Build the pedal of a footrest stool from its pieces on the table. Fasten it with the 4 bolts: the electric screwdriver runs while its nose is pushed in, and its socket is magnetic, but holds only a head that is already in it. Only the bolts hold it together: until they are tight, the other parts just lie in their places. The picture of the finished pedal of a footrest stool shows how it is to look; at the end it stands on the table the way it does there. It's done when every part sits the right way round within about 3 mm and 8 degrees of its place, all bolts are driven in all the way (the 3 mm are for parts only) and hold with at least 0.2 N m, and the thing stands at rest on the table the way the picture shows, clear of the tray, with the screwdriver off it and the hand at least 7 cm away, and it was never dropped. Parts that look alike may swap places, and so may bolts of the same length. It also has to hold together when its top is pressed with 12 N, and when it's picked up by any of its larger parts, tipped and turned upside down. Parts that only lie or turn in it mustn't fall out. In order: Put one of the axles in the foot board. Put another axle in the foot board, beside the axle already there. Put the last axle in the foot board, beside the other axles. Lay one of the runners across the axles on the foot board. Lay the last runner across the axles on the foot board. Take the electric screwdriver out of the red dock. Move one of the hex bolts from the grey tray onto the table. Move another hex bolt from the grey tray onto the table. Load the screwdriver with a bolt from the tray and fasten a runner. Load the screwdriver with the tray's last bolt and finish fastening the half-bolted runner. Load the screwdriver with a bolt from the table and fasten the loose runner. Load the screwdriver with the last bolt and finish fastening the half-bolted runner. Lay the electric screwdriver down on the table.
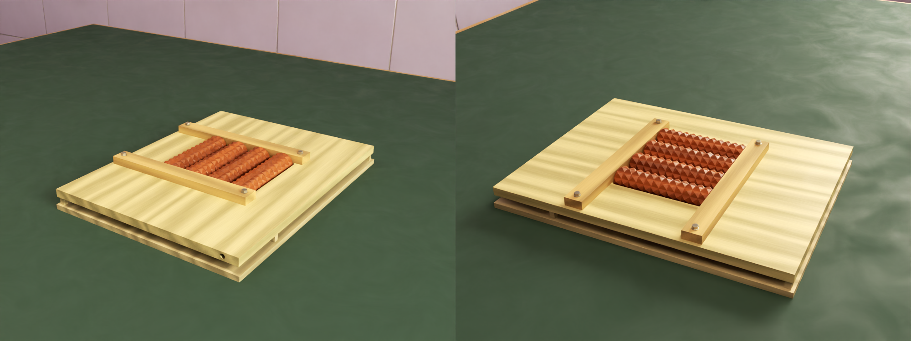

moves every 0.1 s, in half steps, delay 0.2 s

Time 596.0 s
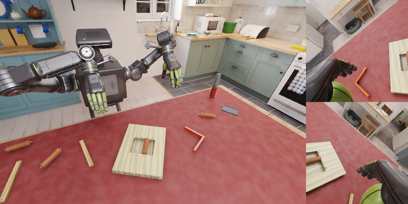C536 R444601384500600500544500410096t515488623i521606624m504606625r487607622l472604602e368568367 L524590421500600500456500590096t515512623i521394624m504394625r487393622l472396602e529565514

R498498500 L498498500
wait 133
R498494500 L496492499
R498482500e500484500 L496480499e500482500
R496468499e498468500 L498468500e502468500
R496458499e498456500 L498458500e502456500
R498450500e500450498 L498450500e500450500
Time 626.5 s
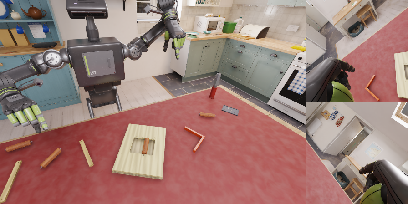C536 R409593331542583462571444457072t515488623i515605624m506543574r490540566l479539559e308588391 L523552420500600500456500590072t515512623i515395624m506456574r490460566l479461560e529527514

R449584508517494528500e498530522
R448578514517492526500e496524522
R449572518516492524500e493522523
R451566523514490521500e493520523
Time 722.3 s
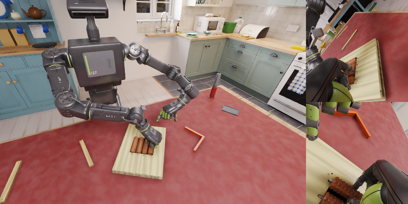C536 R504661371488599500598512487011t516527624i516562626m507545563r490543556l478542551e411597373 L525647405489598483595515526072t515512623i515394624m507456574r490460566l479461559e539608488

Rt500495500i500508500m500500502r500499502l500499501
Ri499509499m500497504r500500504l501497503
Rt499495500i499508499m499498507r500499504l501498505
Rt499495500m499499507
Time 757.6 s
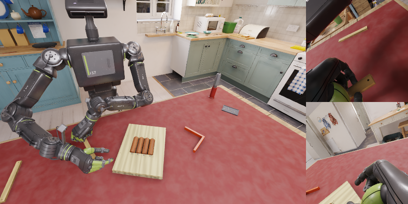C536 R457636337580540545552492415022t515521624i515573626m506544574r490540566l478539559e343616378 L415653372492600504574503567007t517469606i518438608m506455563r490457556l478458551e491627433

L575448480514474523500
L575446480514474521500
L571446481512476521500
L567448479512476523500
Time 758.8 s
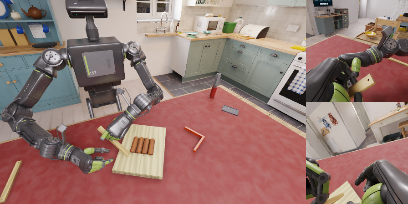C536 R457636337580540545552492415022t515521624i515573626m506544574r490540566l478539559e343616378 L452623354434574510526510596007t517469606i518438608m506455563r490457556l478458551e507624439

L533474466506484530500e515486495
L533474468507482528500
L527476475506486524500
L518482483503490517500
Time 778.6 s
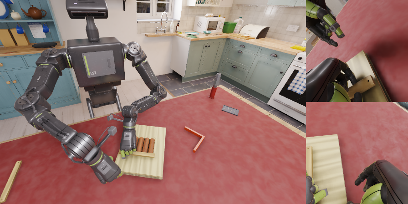C536 R465648331494586551569540440022t515521624i515573626m506544574r490540566l478539559e385590361 L472665360504600498506502600007t516469607i518439608m506455563r490457556l478458551e513627449

hold
hold
L500498502500498502500
L500500502499498504500
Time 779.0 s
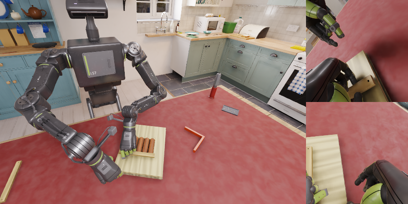C536 R465648331494586551569540440022t515521624i515573626m506544574r490540566l478539559e385590361 L472665360504600498506502600007t517469606i518439608m506455563r490457556l478458551e513627449

L502502502499498504500t502492497
L502502502499498504500
hold
L500500500
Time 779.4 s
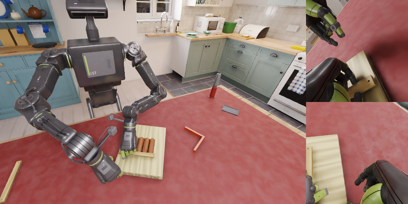C536 R465648331494586551569540440022t515521624i515573626m506544574r490540566l478539559e385590361 L472665360502600498505502600007t517469606i518439608m506455563r490457556l478458551e513627450

L498500500500498500500
L496498501
L495498503500500500500
L495498505500502500500
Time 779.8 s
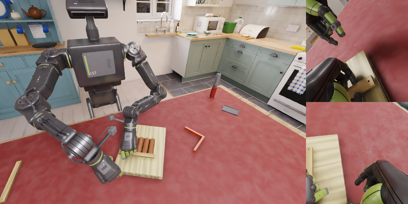C536 R464648331494586551569540440022t515521624i515573626m506544574r490540566l478539559e385590361 L472666359501600498505502600007t517469607i518439608m506455563r490457556l478458551e513627450

L495500505500504500500
L497500505500504500500
L501500506500504500500
L503500505
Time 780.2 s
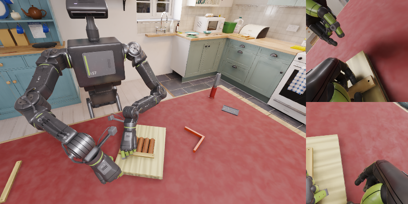C536 R465648331494586551569540440022t515521624i515573626m506544574r490540566l478539559e385590361 L471666360501600497506502600007t517469607i518439608m506455563r490457556l478458551e513627450

L504500503
L504500501
L502500500
L500500500500500500500
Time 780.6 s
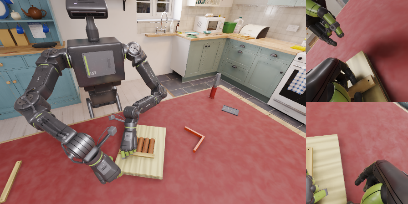C536 R464648331494586551569540440022t515521624i515573626m506544574r490540566l478539559e385590361 L471666360501600497508502600007t517469607i518439608m506455563r490457556l478458551e513627450

L498500502500502500500
hold
L497500504500502500500
L497500504500502500500t501493497i502510494
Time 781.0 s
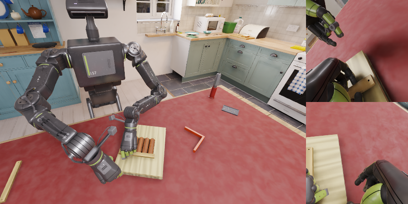C536 R465648331494586551569540440022t515521624i515573626m506544574r490540566l478539559e385590361 L472666359501600498509502600007t518469607i518439607m506455563r490457556l478458551e513627450

Lt500497499i501504498
Lt500501500i500499500
Lt500503500i500497500
L500498502t500505501i499496500
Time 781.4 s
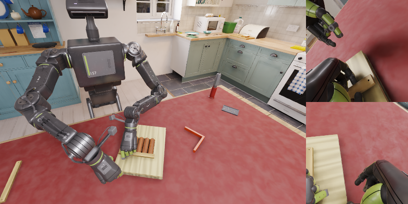C536 R465648331494586551569540440022t515521624i515573626m506544574r490540566l478539559e385590361 L471666360501600498510502599007t517469607i518438607m506455563r490457556l478458551e514627450

hold
Lt500504500i500496500m500500501r500501501l500500501
L500498502t499509501i499493500m500501506r500502505l500502504
Lt499509501r500503506l501503505
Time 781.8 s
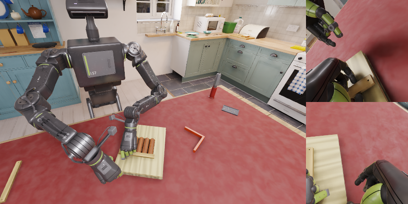C536 R464648331494586551569540440022t515521624i515573626m506544574r490540566l478540559e385590361 L471666360501600498510502599013t517473607i517434608m506455563r490457556l478458551e514627450

L499496504t499507500m500500506r500502506l501502506
Lt499504499m500500506r500501505l500501505
Lt500500499m500500505r500500504
Lt500497500
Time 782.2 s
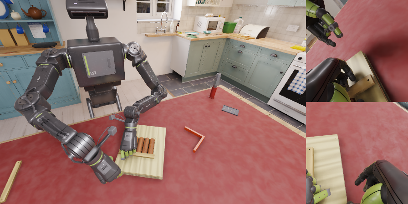C536 R464648331494586551569540440022t515521624i515573626m506544574r490540566l478540559e385590361 L471666360501600498510502600024t517481607i517428608m506456569r490460562l479461556e514627450

hold
Lm500500501
Le435554520
hold
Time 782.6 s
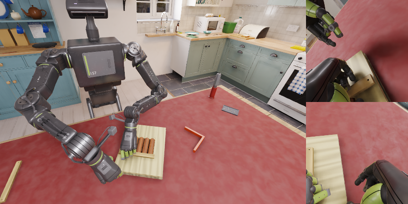C536 R465648331494586551569540440022t515521624i515573626m506544574r490540566l478540559e385590361 L471666360501600498510502600023t516480607i517428608m506456574r490460566l479461559e514627450

hold
hold
hold
hold
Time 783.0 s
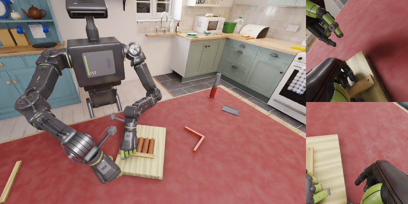C536 R464648331494586551569540440022t515521624i515573626m506544574r490540566l478540559e385590361 L471665360501600498510502599022t516479607i517428608m506456574r490460566l479461559e506634453

hold
R499498504
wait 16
L500496502
L500492502
L500486502
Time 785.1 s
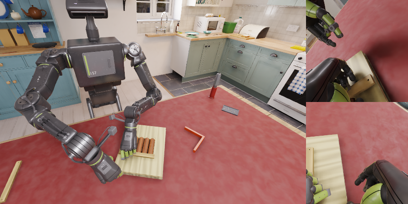C536 R465648331494586551569540440022t515521624i515573626m506544574r490540566l478540559e385590361 L471666360501600498510502600022t516479607i517428608m506456574r490460566l479461559e506634453

L500478502
L500470502
L498462502
L498460500
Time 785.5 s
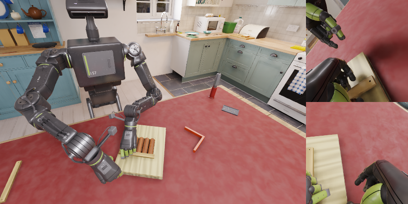C536 R465648331494586551569540440022t515521624i515573626m506544574r490540566l478540559e385590361 L471664360501600498510502599022t516479607i517428608m506456574r490460566l479461559e506633452

L500464500
L500474502
L500482502
hold
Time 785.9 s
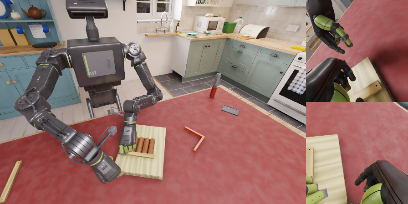C536 R465648331494586551569540440022t515521624i515573626m506544574r490540566l478540559e385590361 L471655360501600497510502599022t516479607i517428608m506456574r490460566l479461559e507631450

hold
L498498502
hold
L500498502
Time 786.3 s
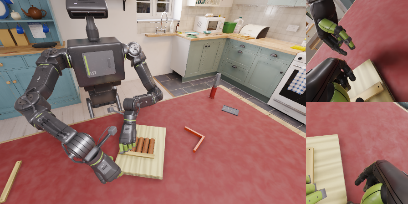C536 R465648331494586551569540440022t515521624i515573626m506544574r490540566l478540559e385590361 L471653360501600498510502600022t516479607i517428608m506456574r490460566l479461559e507631449

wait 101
Rt500499500i500502500
Rt500491501i500511501
Rt500479501i500522500
Rt500474500i500528498
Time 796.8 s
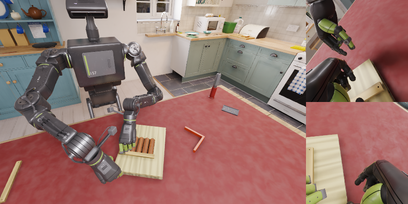C536 R465648331494586551569540440024t515521624i515574626m506544574r490540566l478540559e385590361 L471653360501600498510502600022t516479607i517428608m506456574r490460566l479461559e507631449

Rt500476497i500521497
hold
Rt500493498
Ri500501500
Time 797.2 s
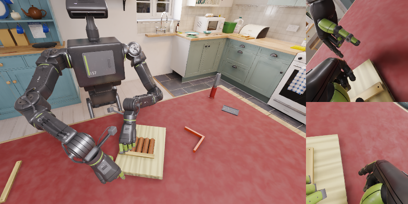C536 R465648331494586551569540440067t515492624i515604624m506544574r490540566l478540559e385590361 L471653360501600498510502600022t516479607i517428608m506456574r490460566l479461559e507631449

hold
hold
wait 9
R485498501498496500500t500516501i500489501
R459498500496490497500t500517500i500489502
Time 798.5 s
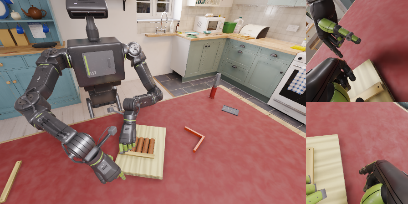C536 R465648331494586551569540440072t515488623i515605624m506544574r490540566l478540559e385590361 L471653360501600498510502600022t516479607i517428608m506456574r490460566l479461559e507631449

R435500499493484495500t500515497i500487499e432502493
R416502502491478492500t500510491i500488490
R406504502491474492500t501511484i500488486
R400504501491474492500t501510486i501489485
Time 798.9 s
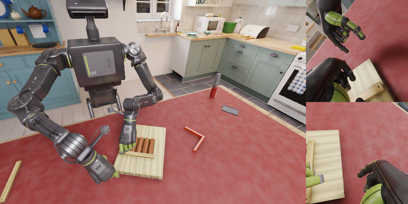C536 R459648331493587549573538443052t515503624i515595625m506544574r490540566l478540559e376590360 L471653360501600498510502600022t516479607i517428608m506456574r490460566l479461559e507631449

R400502501491474492500t501510491i502490491
R398500502489474492500t499505498i500496500m500500499r500500499e411496519
R399498504489474492500t501513497i502489496m500500497r500500497l501500498
R400498502491474492500t502520493i503483491
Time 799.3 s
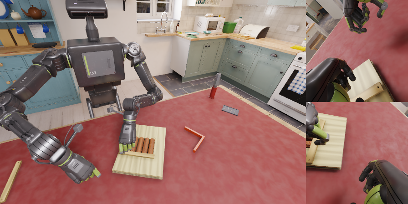C536 R435649330490591539586528457028t516517607i516576609m506544574r490540566l478540559e355592361 L471653360501600498510502599022t516479607i517428608m506456574r490460566l479461559e507631449

R400502501491472492500t502518494i503484491m500500497r500500497l501500497
R400502501489472492500t500492502i499507503m500500502r500500502l500500502
R400502501489474492500i498512506r500500502l500500502
R400500499491474492500t499486504i498512505
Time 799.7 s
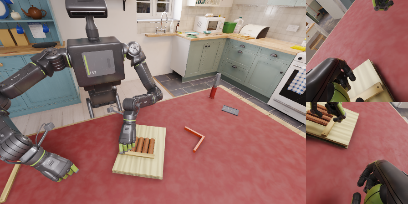C536 R412650330489595529595519474001t518536602i519560601m507544571r490540563l479540557e337591367 L471653360501600498510502599022t516479607i517428608m506456574r490460566l479461559e507630449

R402500499491474492500r500500501l500500501
R402500499489474492500r500500501
R400500501489472492500
R400502502489472492500e462480527
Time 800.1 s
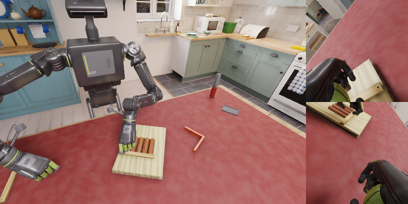C536 R393650329490597521599512490021t517522606i517572608m506544574r490540565l479540559e323589375 L471653360501600498510502599022t516479607i517428608m506456574r490460566l479461559e507630449

R398504502489474492500
R400502501489474494500
R402504501489474494500
R408506502491474492500
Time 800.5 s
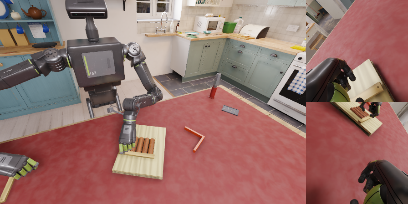C536 R368652328495599510599504512022t517522606i517573608m506544574r490540566l479539560e314585382 L471653360501600498510502600022t516479607i517428608m506456574r490460566l479461559e507631449

R422510503493478495500
R442518505495484497500
R464520505496490497500
R485518505
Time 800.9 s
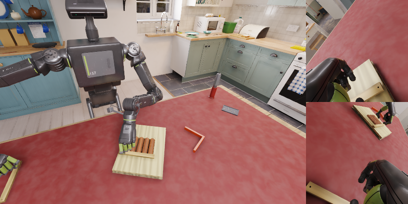C536 R348653328499600502596500530022t517522606i517573608m506544574r490540566l479539560e311584385 L471653360501600498510502599022t516479607i517428608m506456574r490460566l479461559e507631449

R497510504
hold
hold
hold
